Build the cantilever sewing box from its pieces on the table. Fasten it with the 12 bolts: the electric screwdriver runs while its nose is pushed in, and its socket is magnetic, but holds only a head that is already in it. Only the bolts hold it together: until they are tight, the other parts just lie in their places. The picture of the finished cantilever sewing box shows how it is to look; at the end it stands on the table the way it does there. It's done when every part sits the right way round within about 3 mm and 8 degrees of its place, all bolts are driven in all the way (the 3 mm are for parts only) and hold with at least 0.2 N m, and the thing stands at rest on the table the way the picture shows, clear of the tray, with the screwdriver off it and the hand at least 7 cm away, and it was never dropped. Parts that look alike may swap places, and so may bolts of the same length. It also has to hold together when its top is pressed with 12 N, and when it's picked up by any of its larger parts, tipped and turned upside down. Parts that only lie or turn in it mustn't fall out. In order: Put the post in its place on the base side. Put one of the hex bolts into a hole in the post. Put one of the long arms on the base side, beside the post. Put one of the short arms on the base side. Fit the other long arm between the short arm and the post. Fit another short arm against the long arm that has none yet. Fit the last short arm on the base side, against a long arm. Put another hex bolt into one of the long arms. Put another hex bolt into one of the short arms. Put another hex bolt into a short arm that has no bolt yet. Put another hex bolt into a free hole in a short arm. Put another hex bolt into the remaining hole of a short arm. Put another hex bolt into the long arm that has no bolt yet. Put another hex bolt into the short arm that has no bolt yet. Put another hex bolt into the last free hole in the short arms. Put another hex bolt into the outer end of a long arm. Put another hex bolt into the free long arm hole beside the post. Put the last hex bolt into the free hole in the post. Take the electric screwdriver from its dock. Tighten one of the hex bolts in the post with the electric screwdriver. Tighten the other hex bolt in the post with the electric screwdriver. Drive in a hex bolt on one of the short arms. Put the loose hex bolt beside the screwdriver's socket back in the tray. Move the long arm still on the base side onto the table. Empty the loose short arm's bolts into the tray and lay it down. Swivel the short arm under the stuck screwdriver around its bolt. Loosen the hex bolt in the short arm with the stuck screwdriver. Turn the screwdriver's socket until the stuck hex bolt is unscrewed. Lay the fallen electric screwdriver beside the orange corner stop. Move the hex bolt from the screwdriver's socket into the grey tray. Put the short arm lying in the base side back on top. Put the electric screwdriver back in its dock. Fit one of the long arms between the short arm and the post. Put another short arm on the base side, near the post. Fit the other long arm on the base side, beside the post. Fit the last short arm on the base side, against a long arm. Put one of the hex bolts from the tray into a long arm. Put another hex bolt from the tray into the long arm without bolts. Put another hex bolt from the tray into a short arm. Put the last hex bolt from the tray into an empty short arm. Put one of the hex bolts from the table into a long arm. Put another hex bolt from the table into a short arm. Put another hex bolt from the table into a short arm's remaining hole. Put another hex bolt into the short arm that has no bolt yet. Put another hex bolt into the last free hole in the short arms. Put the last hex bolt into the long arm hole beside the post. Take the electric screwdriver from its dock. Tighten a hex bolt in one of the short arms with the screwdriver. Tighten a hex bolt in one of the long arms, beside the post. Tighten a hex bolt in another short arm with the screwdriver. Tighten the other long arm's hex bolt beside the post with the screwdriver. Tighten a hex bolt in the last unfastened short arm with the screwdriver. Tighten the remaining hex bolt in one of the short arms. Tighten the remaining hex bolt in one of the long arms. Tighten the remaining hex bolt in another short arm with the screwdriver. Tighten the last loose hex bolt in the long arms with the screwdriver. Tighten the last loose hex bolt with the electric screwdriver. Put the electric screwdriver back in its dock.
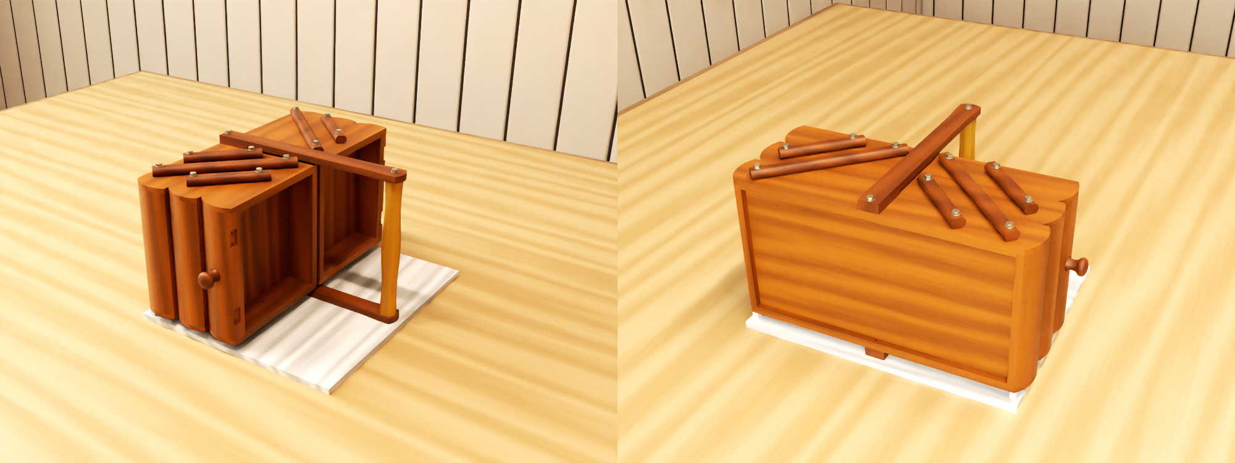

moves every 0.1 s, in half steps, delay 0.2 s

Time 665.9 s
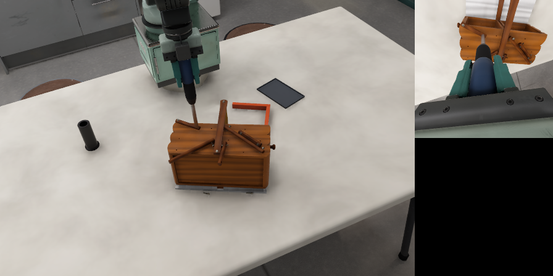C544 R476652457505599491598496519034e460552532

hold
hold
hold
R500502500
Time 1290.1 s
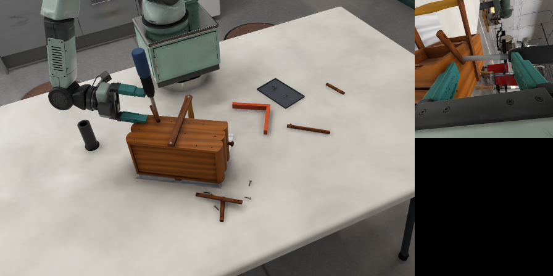C544 R442678468598516488516401498089e405594501

hold
hold
hold
R504514499
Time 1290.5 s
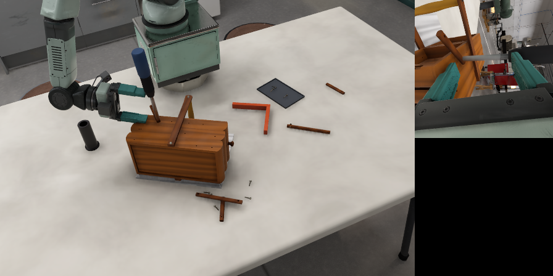C544 R442678468598517487516401498089e405594501

hold
R504512499
hold
hold
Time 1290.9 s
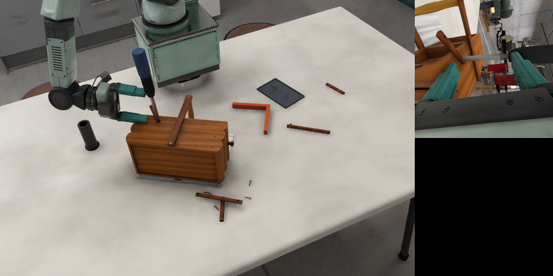C544 R442678468598517488517401498089e405594501

hold
hold
hold
hold
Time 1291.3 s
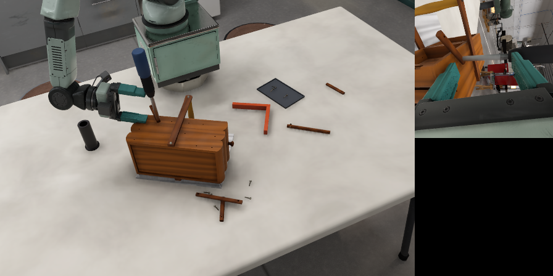C544 R442678468598517488517401498089e405594501

hold
hold
hold
hold
